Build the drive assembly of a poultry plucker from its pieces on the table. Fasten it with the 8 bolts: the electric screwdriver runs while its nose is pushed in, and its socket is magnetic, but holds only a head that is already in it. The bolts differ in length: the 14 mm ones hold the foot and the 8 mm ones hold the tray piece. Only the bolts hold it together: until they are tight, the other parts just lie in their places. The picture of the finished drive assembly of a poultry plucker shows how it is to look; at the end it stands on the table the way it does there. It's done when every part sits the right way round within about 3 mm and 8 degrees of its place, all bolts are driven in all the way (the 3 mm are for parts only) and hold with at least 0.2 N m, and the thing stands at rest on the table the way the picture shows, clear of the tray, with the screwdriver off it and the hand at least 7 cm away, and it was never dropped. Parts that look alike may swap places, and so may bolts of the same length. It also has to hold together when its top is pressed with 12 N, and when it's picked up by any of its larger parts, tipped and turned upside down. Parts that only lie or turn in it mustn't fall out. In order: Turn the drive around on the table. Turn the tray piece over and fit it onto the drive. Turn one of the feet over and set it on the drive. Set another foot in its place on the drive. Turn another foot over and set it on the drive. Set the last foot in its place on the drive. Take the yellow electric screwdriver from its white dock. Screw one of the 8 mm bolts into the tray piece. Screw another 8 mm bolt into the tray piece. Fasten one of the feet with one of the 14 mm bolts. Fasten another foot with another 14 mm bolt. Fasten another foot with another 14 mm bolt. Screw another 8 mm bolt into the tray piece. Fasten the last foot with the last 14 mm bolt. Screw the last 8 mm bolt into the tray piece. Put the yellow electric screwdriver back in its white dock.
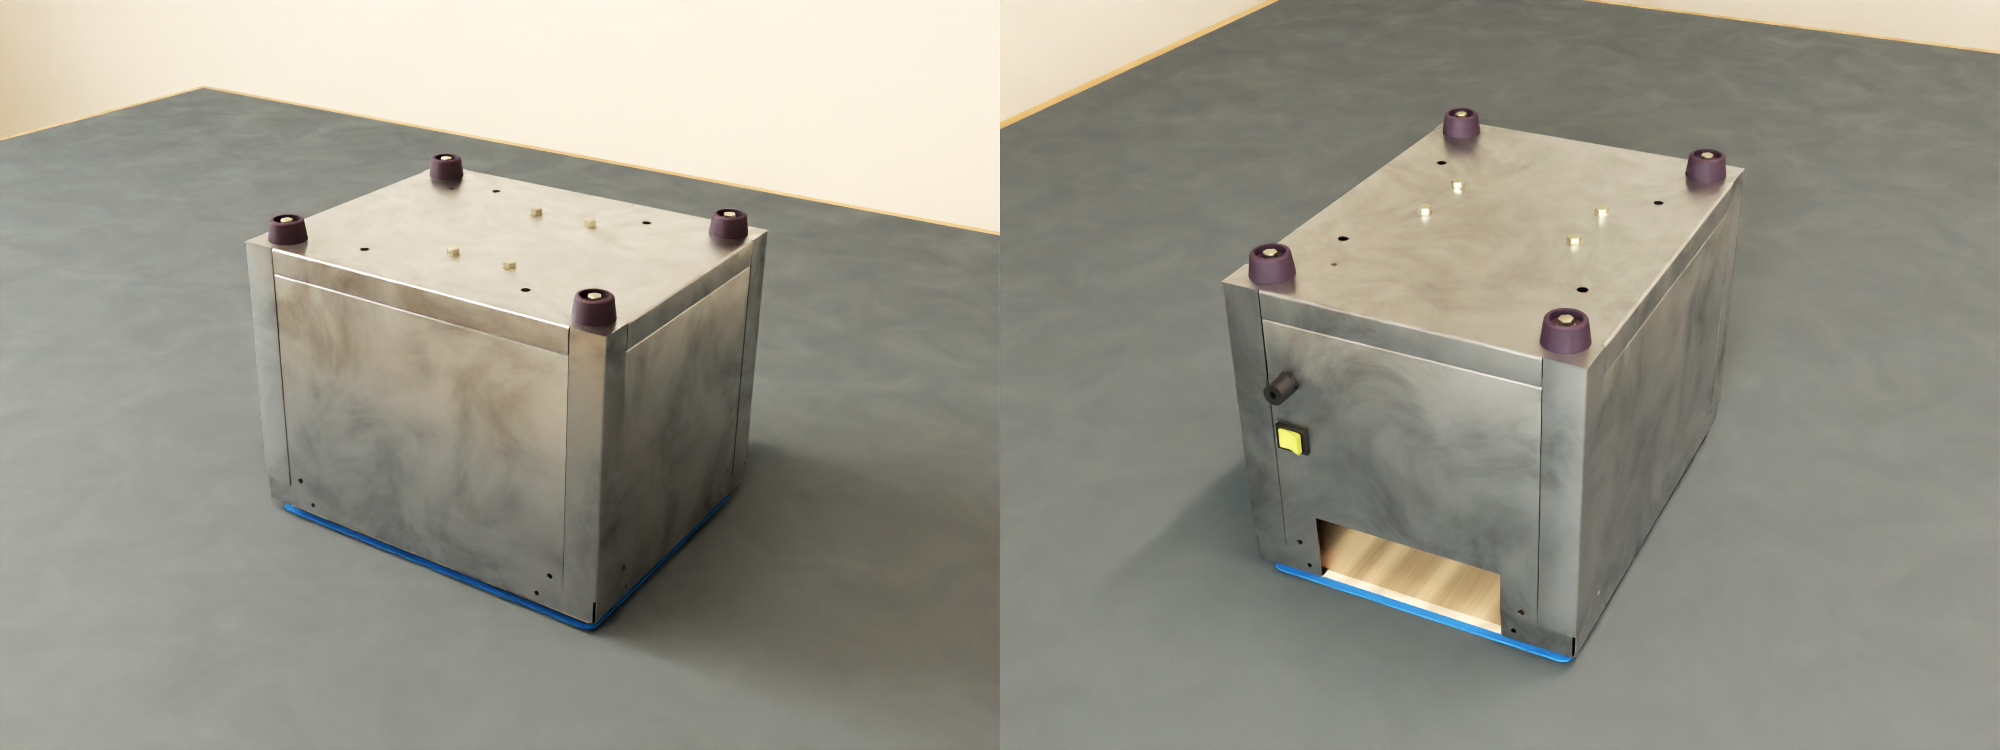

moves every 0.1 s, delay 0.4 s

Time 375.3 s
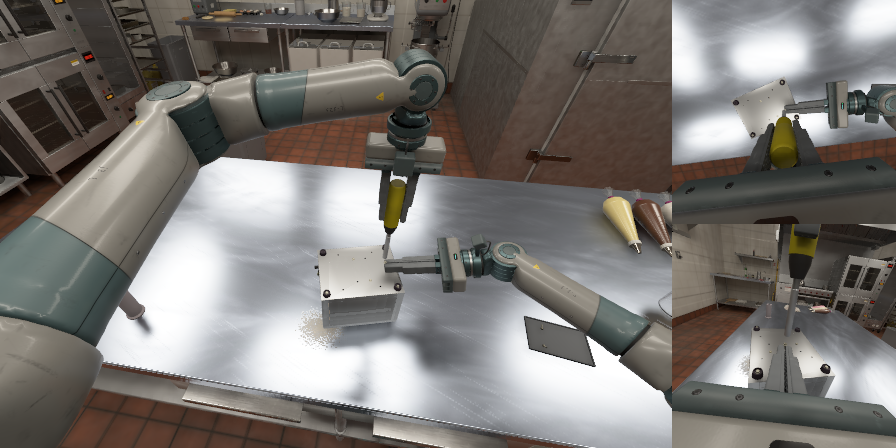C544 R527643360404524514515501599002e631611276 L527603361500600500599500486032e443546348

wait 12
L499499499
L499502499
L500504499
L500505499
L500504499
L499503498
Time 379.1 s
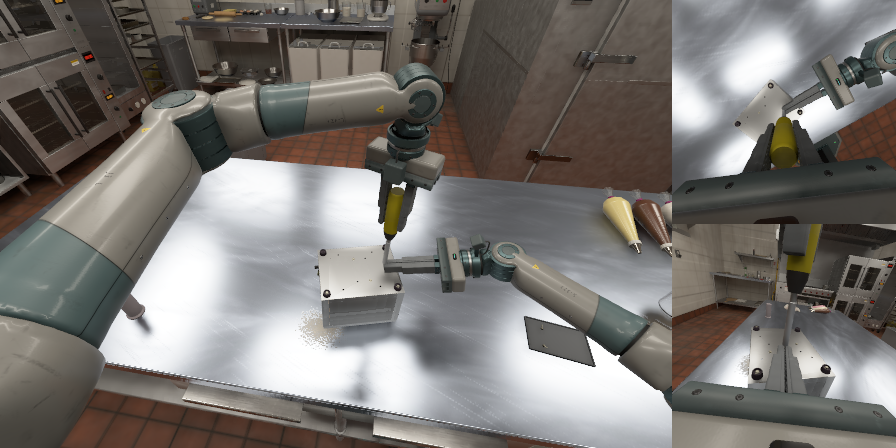C544 R527643360404525514515500599001e631611276 L527607361500600500591500458032e444549348

L499499499500452500500
L499500499500467500500
hold
hold
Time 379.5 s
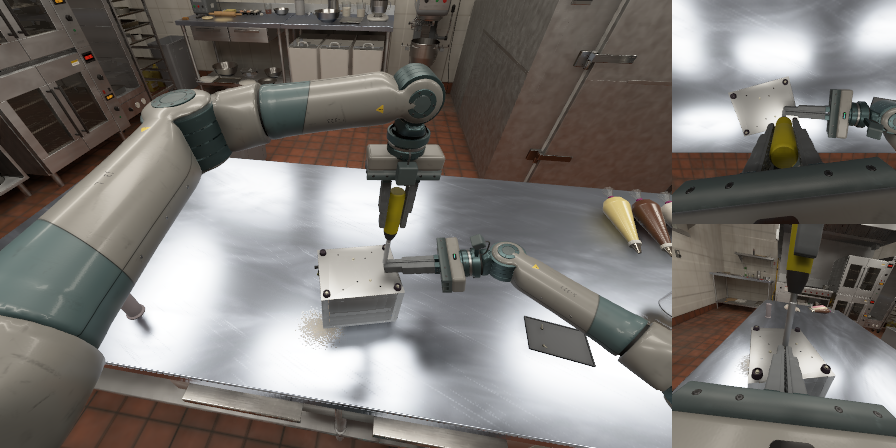C544 R527643360404525514515500599001e631611276 L527607361500600500599500515032e444548348

hold
hold
hold
L499499499500502499500
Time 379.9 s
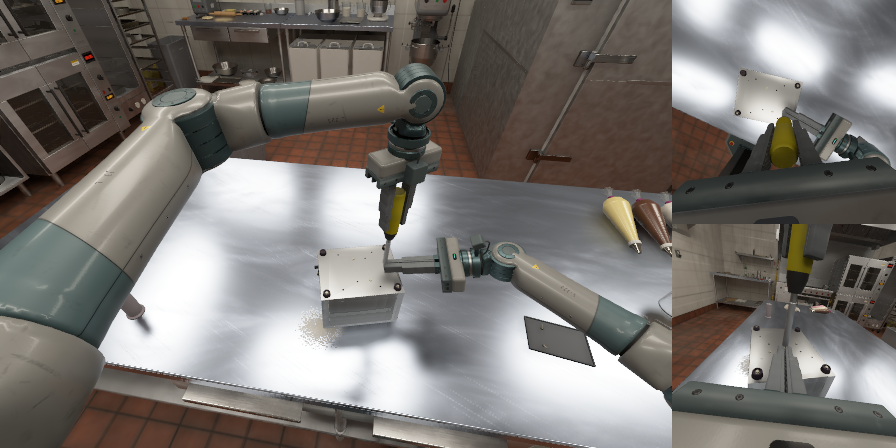C544 R527643360404525514515500599001e631611276 L527607361500600500588500548032e444548348

L499498499500512499500
L499498498500524499500
L499498498501533500500
L499498498501537500500
L499498499500538500500
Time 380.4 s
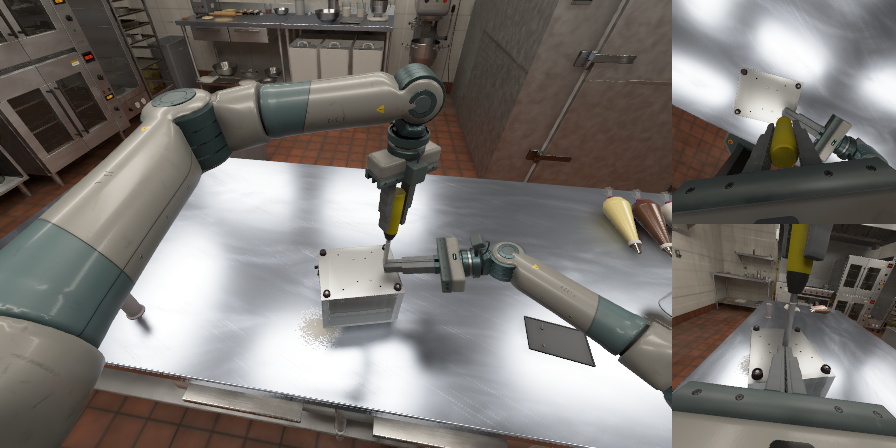C544 R527643360404525514515500599001e631611276 L527607361500600500589500546032e444548348

L499498499500537499500
L499499499500527499500
hold
L499498499500506500500
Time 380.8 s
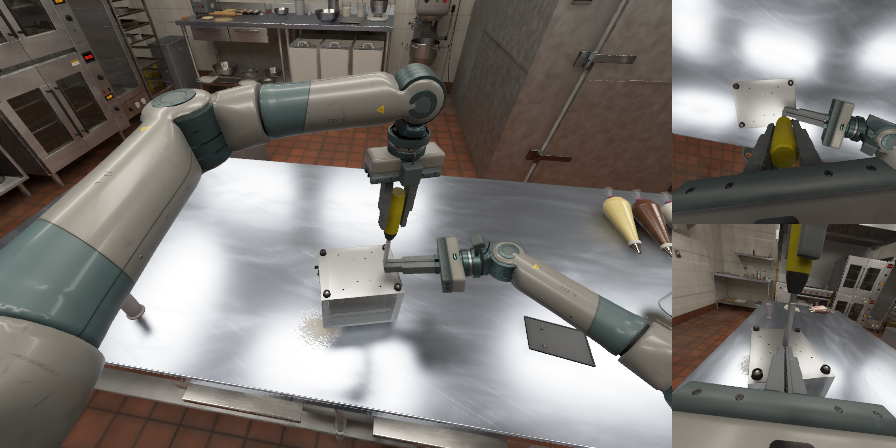C544 R527642360404525514515500599001e631611276 L527607361500600500600500509032e444548348

hold
hold
hold
hold
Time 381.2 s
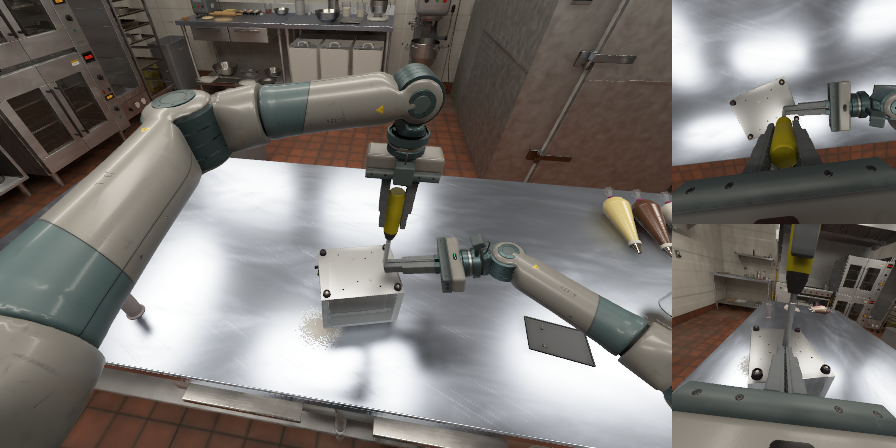C544 R527643360404525514515500599002e631611276 L527607361500600500599500486032e444549348

R499499499500500500515
R499499499500500500507
hold
hold
hold
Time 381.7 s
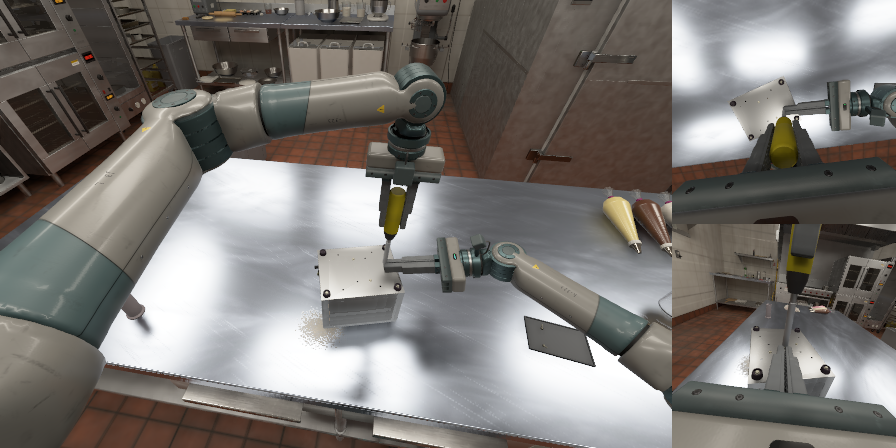C544 R527642360404524514515500599003e631611276 L527607361500600500599500485032e444549348

hold
L498498498
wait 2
L497497499
L495497500
L490498503
R498499499500500500505 L485499508
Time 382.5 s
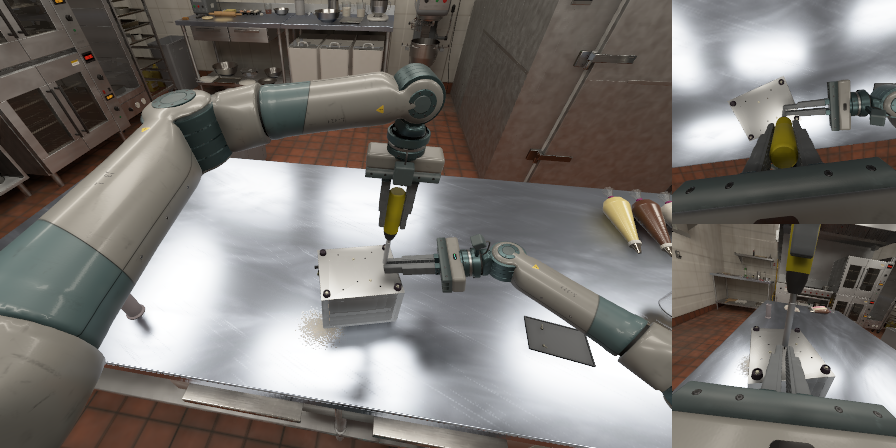C544 R527642360404524514515501599007e631611276 L527607360500600500599500485032e444549348

L480502515
R498499499500500500503 L478505521
R499499499 L479510525
L482512524
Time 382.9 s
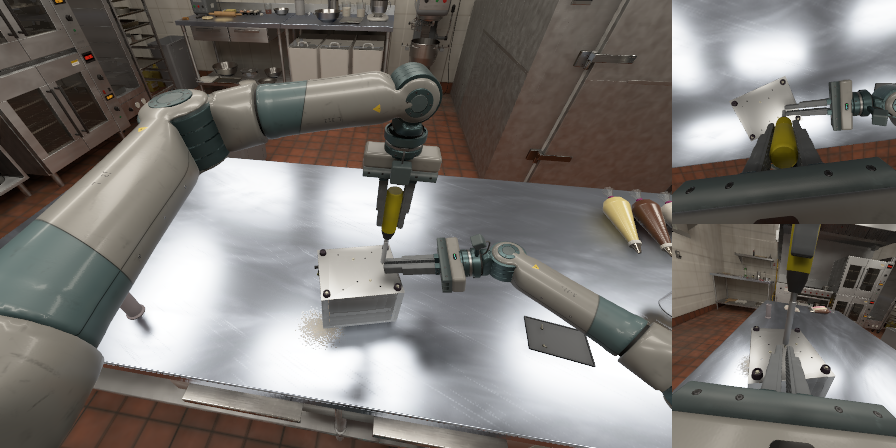C544 R527642360404524514515501599012e631611276 L525607362500600500599500485032e441549348

L487513518
L491511511
L495508504
L497505501
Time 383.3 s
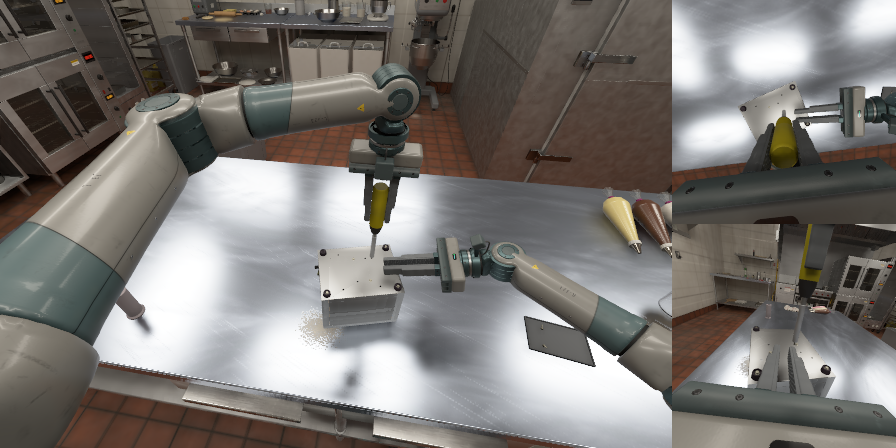C544 R527643360404524514515501599015e631611276 L519610369500600500599500485032e437551348

L499503500
L499502500
hold
hold
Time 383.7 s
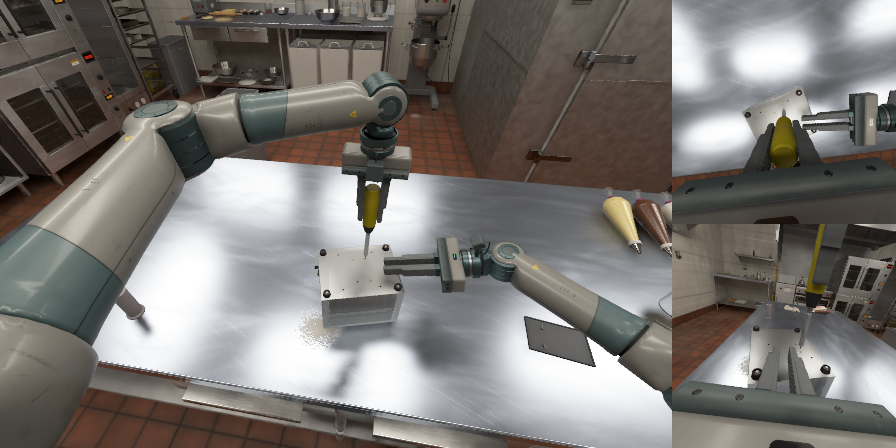C544 R527643360404524514515501599015e631611276 L517614372500600500599500485032e435553348

hold
hold
hold
hold
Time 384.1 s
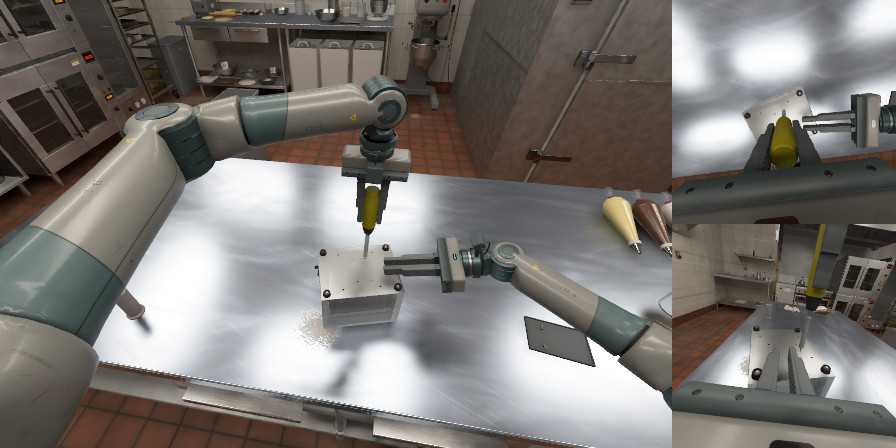C544 R527643360404524514515501599015e631611276 L517615372500600500599500485032e435553348

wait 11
L499499499
hold
L499500500
L499500500
hold
L499500499
L499500499
L499501499
L500501499
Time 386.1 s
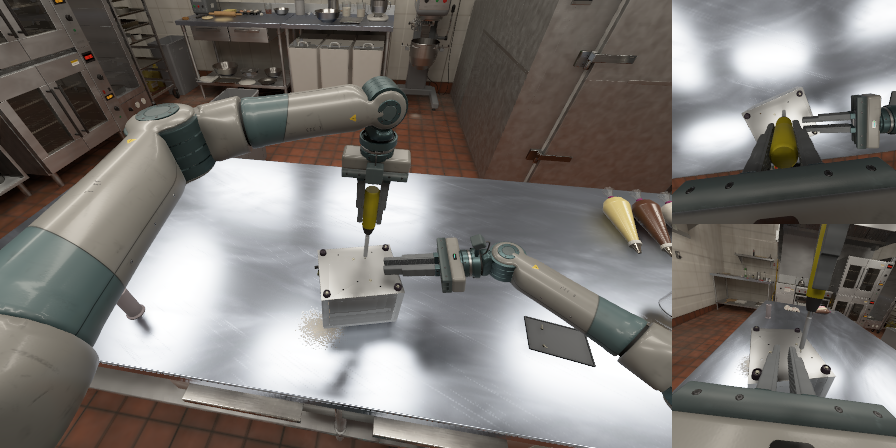C544 R527643360404524514515501599015e631611276 L517615373500600500599500485032e436554348

L500501499
L499501499
L499502498
L499502498
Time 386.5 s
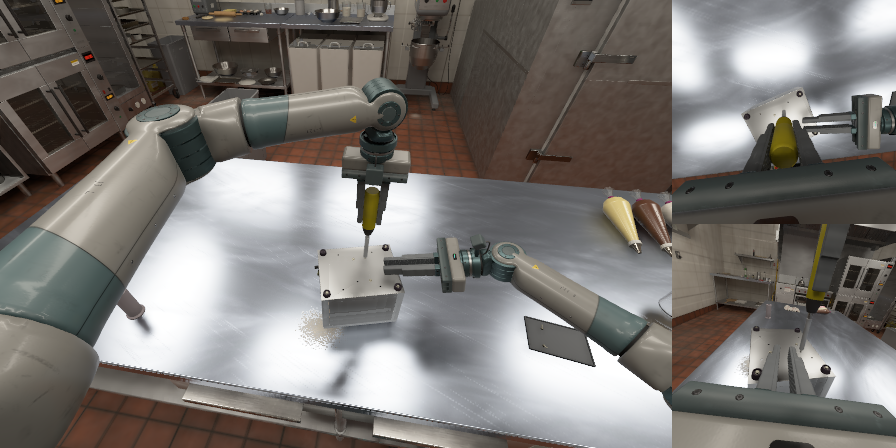C544 R527643360404524514515501599015e631611276 L517616373500600500599500485032e436554348

L499498499
hold
hold
hold
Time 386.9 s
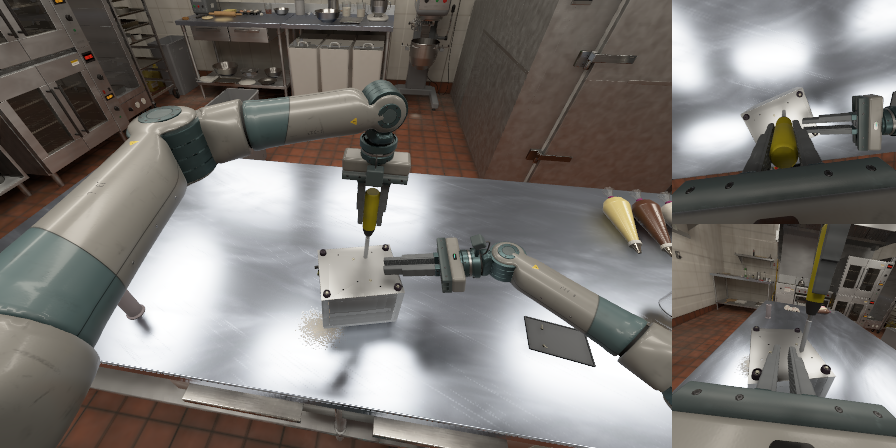C544 R527643360404524514515501599015e631611276 L517617373500600500599500485032e436554348

hold
hold
hold
hold
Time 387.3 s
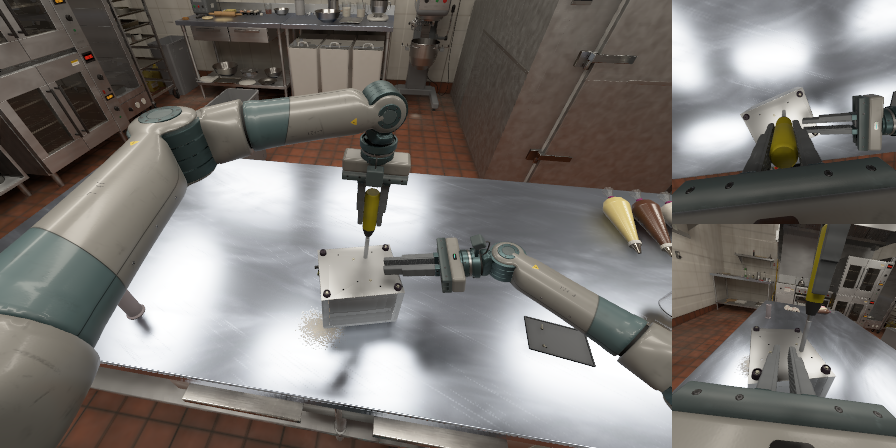C544 R527643360404524514515501599015e631611276 L517617373500600500599500485032e436554348

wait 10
L499499499
L499502499
L499504499
L499507499
hold
L499504499
hold
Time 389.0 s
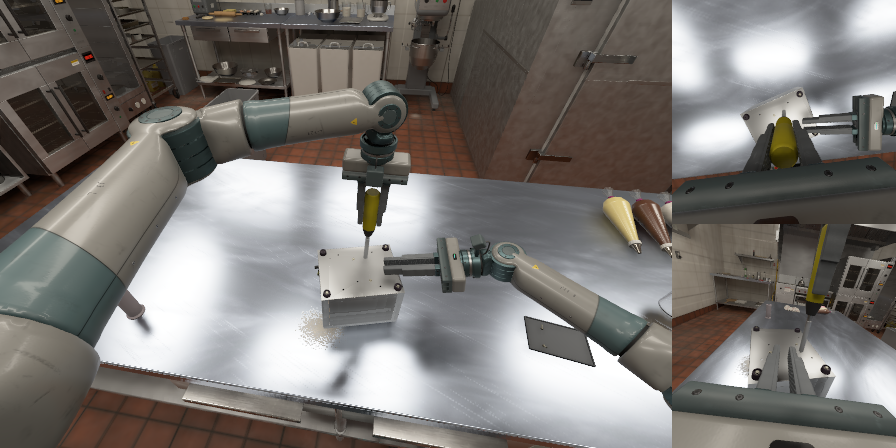C544 R527642360404524514515501599015e631611277 L517617373500600500599500485032e436555348

L499504499
hold
hold
hold
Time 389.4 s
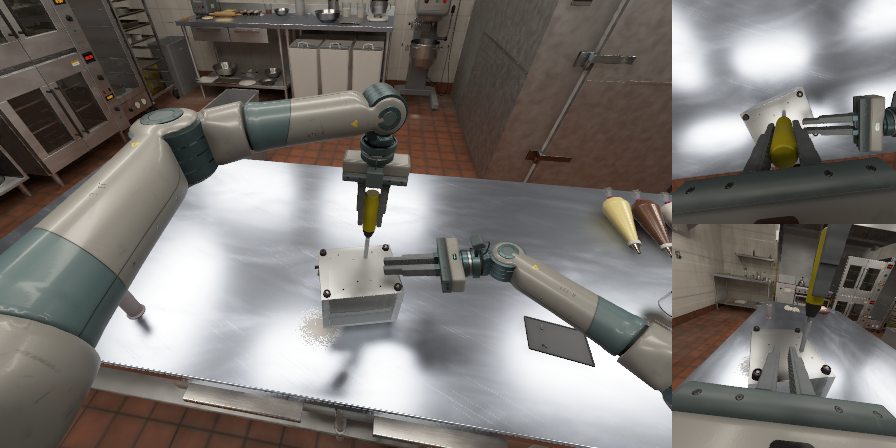C544 R527643361404524514515501599015e631611277 L517618373500600500599500485032e436555348

hold
L499504499
hold
hold
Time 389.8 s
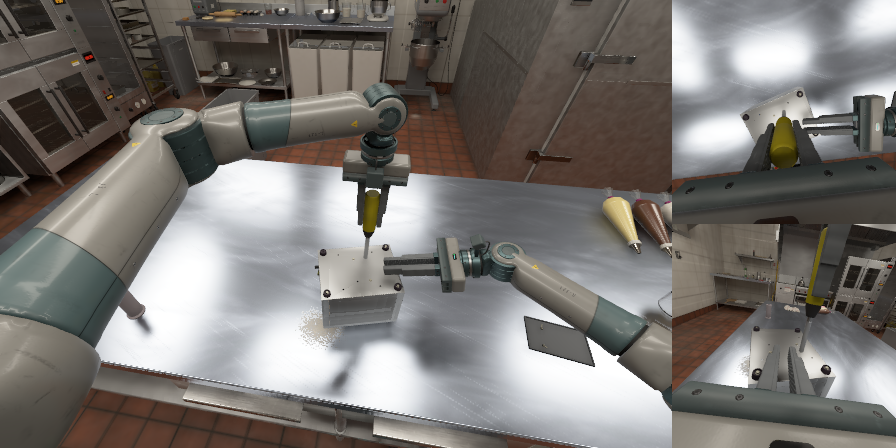C544 R527643361404524514515501599015e631611277 L517618373500600500599500485032e436555348

L498504499
hold
L499504499
L499504499
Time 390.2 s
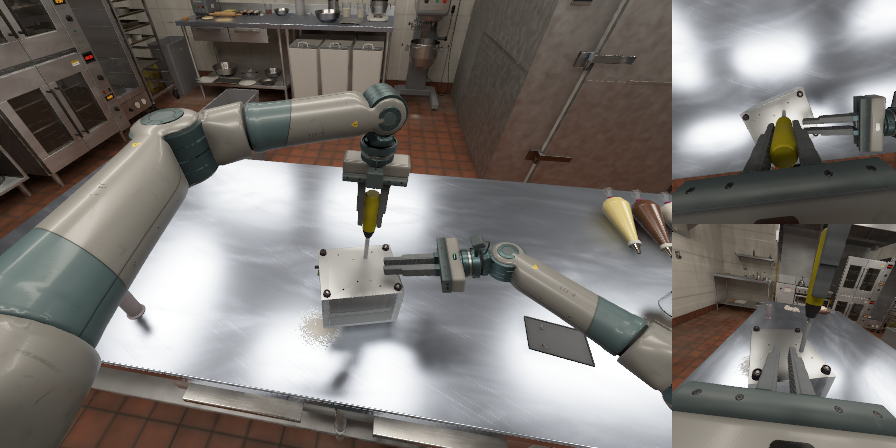C544 R527643361404524514515501599015e631611277 L517618373500600500599500485032e436555348

hold
L499504499
hold
hold
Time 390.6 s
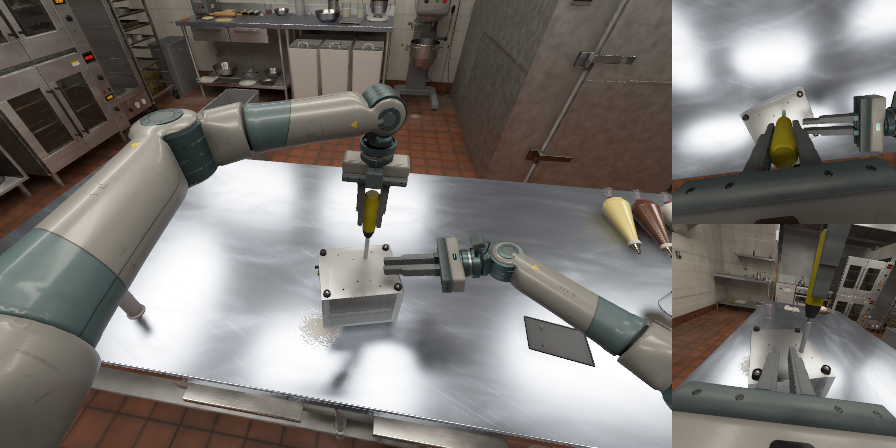C544 R528642361404524514515501599015e631611277 L517618373500600500599500485032e436555348

L499505499
hold
hold
hold
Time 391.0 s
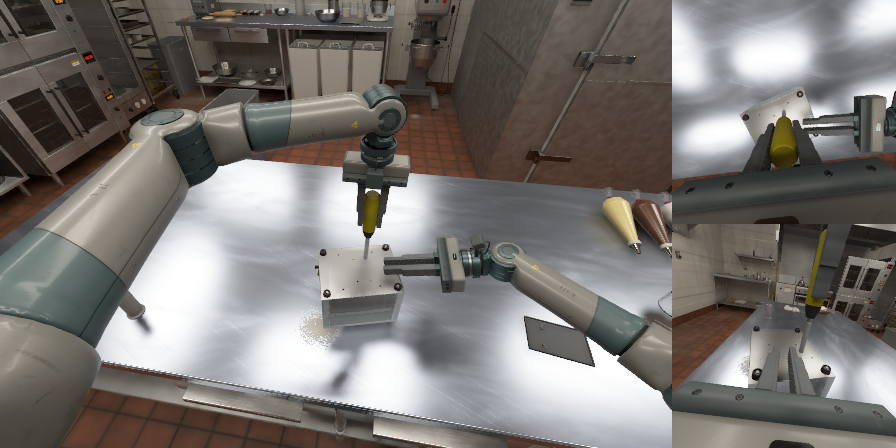C544 R528643361404524514515501599015e631611277 L517618373500600500599500485032e436555348

hold
hold
hold
hold
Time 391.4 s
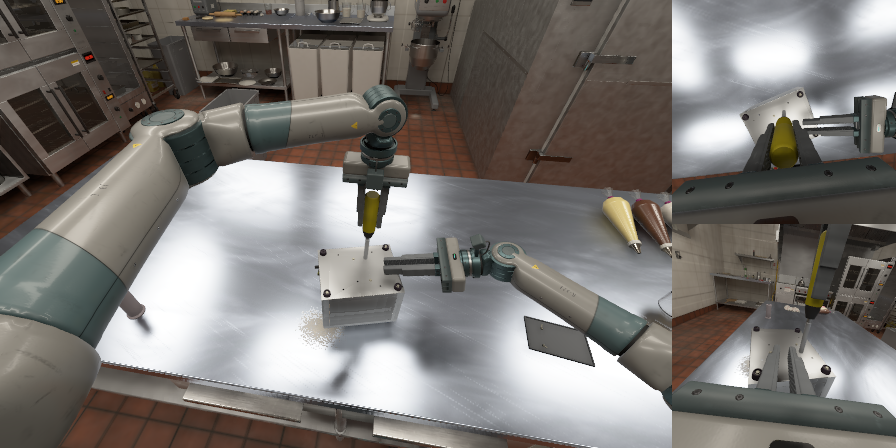C544 R528642361404524514515501599015e631611277 L517618373500600500599500486032e436556348

hold
hold
hold
Le499511500
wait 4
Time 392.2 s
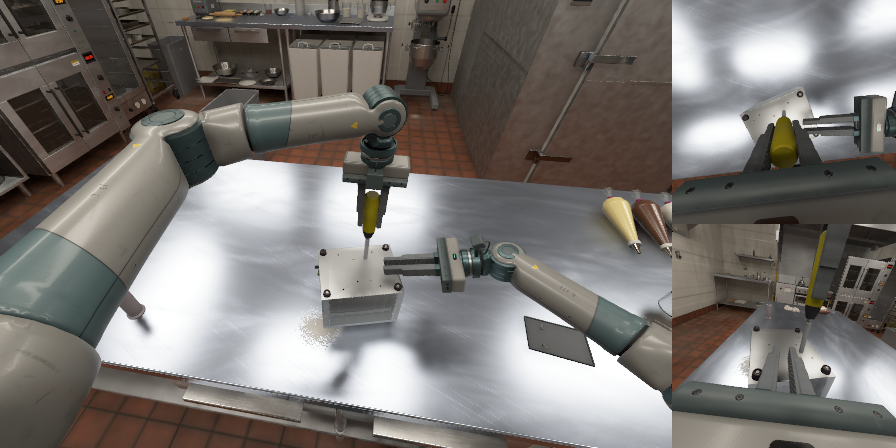C544 R527642361404524514515501599015e631611277 L517618373500600500599500485032e436556348

L499503499
L499500499
L499498499
L499497499
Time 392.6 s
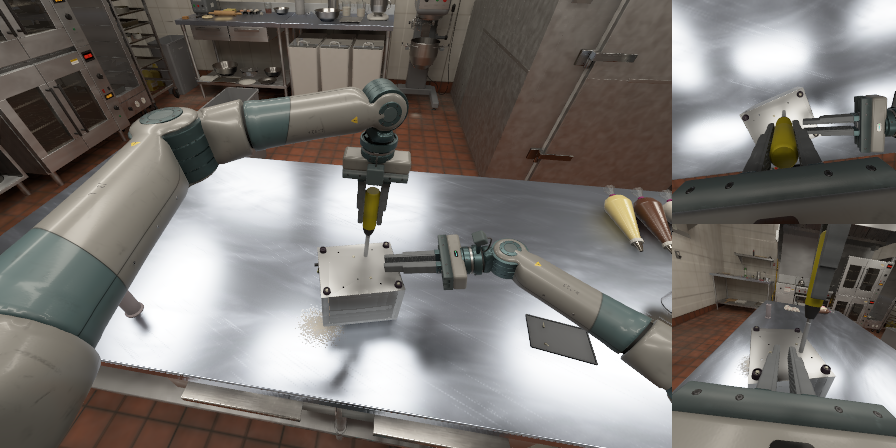C544 R528640361404524514515501599015e632610277 L517616373500600500599500485032e436555348

L499499498
L499503498
L499506498
L499507499
L499506499500500499500
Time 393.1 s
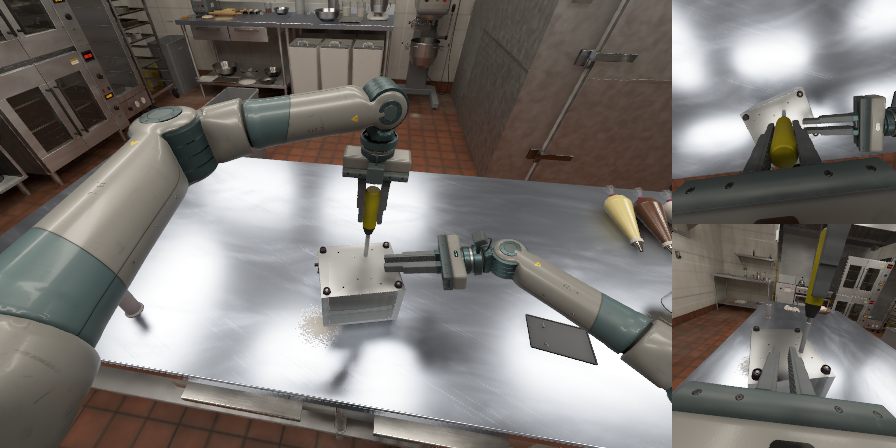C544 R527640361404524514515501599015e631610277 L517615373500600500599500485032e436554348

hold
hold
hold
L499504499
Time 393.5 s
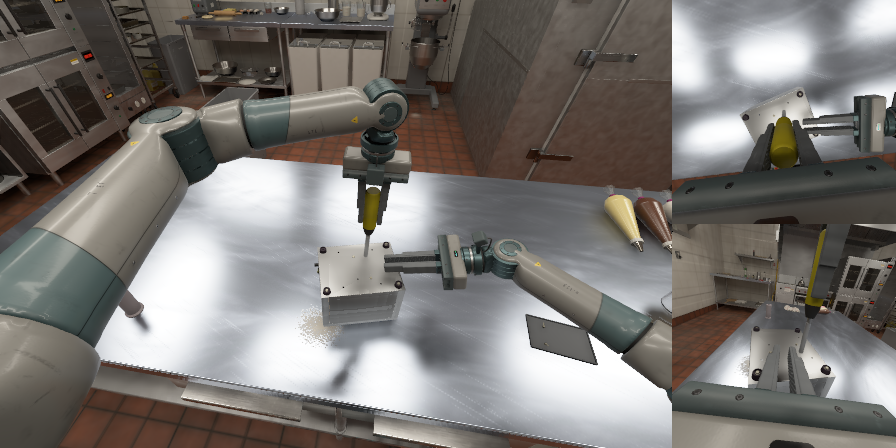C544 R528640361404524514515501599015e632610277 L517616373500600500599500486032e436555348

hold
hold
hold
hold
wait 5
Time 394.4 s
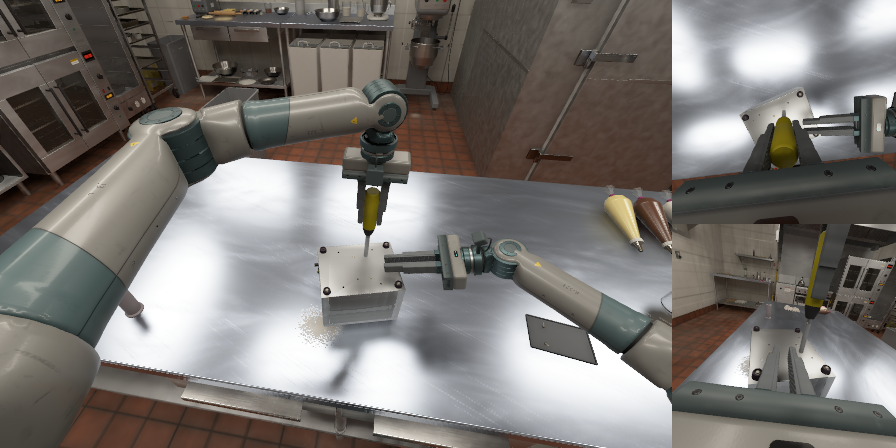C544 R528640361404524514515501599015e632610277 L517616373500600500599500485032e436555348

hold
L499504499
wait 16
R501499499
R505498498 L499502499
R514498497501499499500 L499500499
R525501495502498496500 L499496499
R538505493504495492500 L500490499
R550511490507491486500 L500482498
R559516487510487481500 L502471494
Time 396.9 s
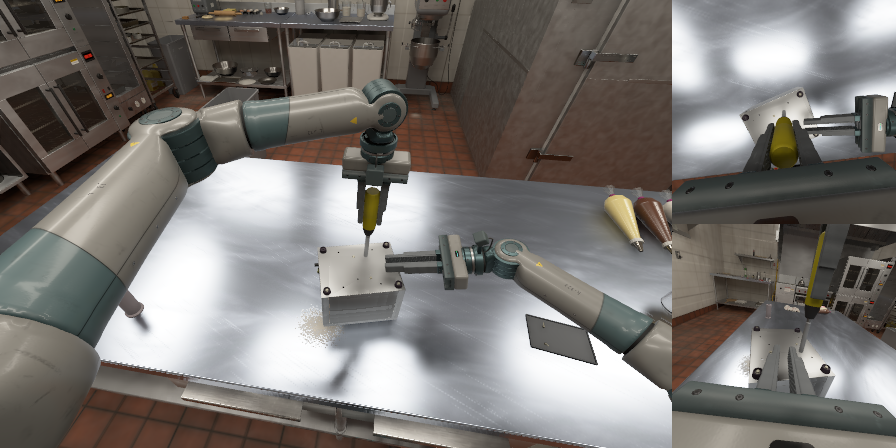C544 R529640360404524514515500599015e632610276 L517616373500600500599500485032e436555348

R565521485512484476500 L504460486
R568523484514482473500 L506457478
R569526486515480470500e514468506 L508458473
R569527487515480469500 L508464473
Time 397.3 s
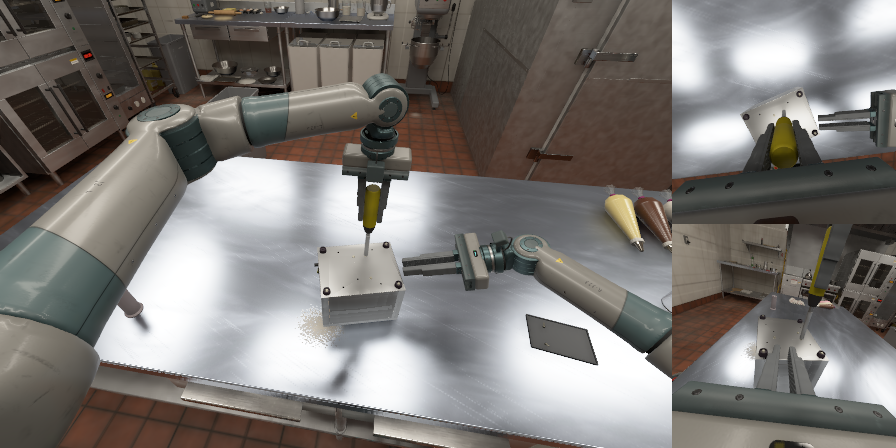C544 R544643357407535509506492600015e638604273 L517611372500600500599500485032e436552348

R569527489515480469500 L507472477
R571526489515480469500 L504480484
R571526489515480470500
R573526490515480470500
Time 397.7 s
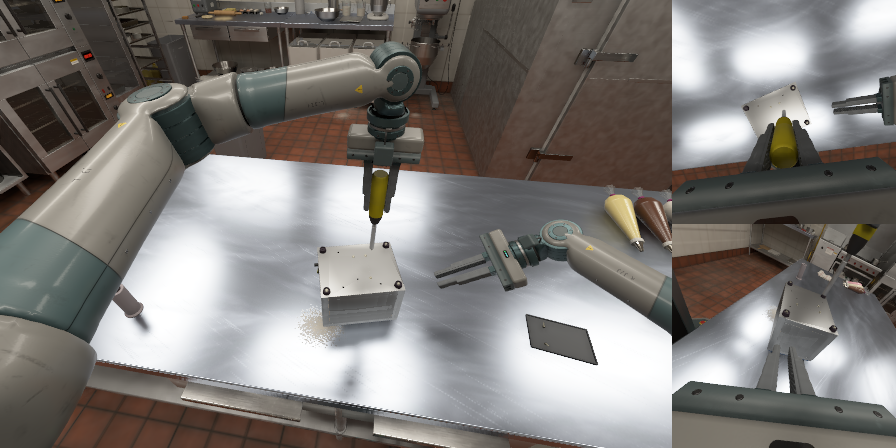C544 R566651353421562499481478596015e643594274 L520598365501600501599499485032e438545348

R573524490515480470500 L499497497
R574524491515480469500e512483486
R574522492515480469500
R574522493516480469500
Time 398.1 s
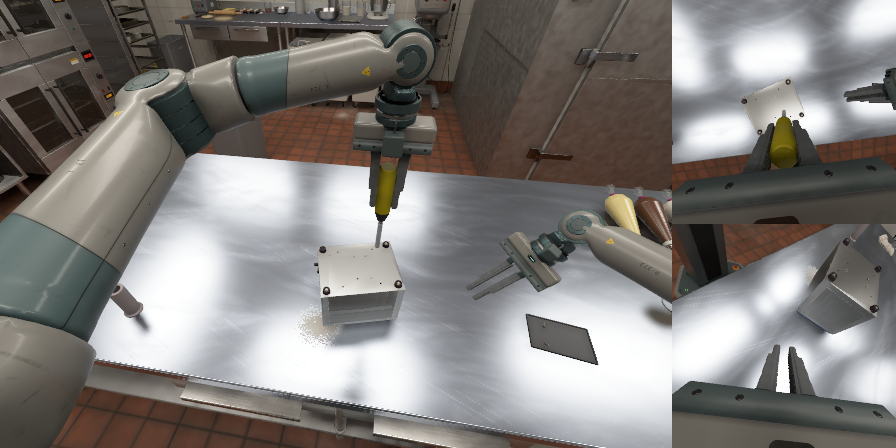C544 R589660350446584497453473584015e647587272 L521594362501600500599499485032e439542347

R574522492515481470500
R569522493515482472500
R560520493513484475500
R548519494511486479500
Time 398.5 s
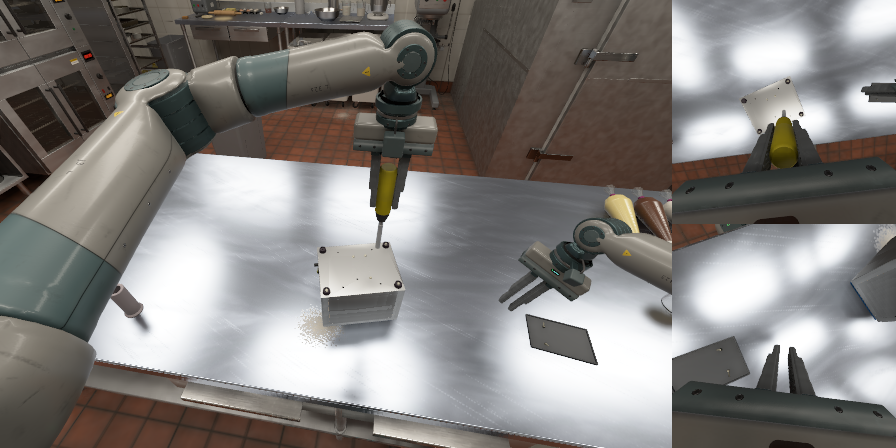C544 R613668348477597504428480566015e652582266 L521594361501600500599499485032e439542347

R532517496508490485500
R519515496505494491500
R508511498
R502506499501499498500
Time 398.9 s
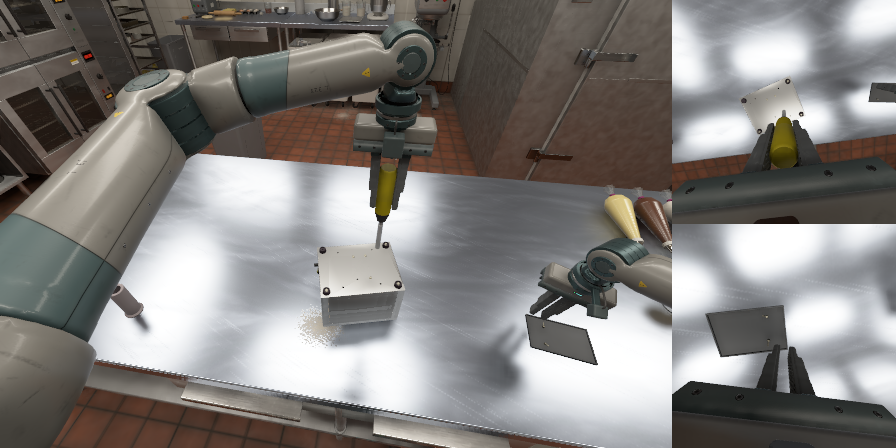C544 R634676346504598518413494549015e655581258 L521594361501600500599499485032e438542348

hold
hold
hold
hold
